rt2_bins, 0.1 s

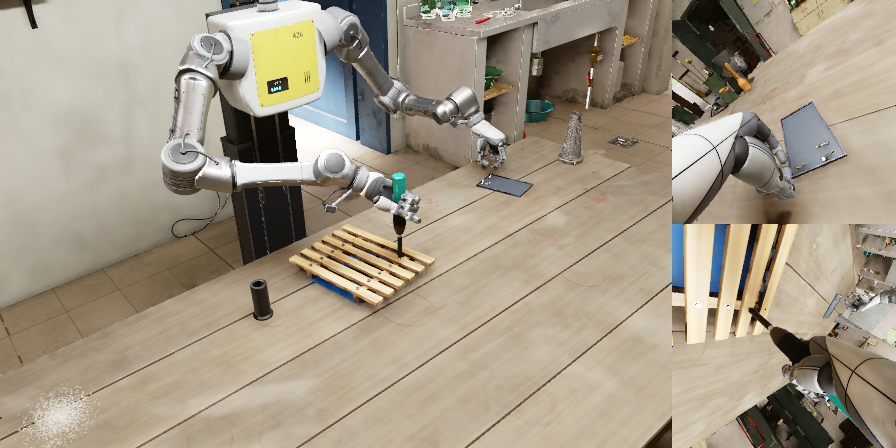R 730 -70 181, 95 17 -27, -29 83 -48, 0, tips 25 83 119, 25 78 90, 5 49 78, -12 46 76. L 470 511 37, 0 0 -100, -92 -38 0, 0, tips 18 -40 122, 19 -62 124, 7 -47 80, -11 -44 71. Base. Camera 1603 -912 876, -71 50 -50, 61 79 -7

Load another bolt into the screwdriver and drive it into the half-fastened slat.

0 128 129 128 128 128 128 255 128 128 128 128 128 128 128 128 128 128 128 128 128 128 128 128 128 128 255 128 128 128 128 128 128 128 128 128 128 128 128 128 128 128
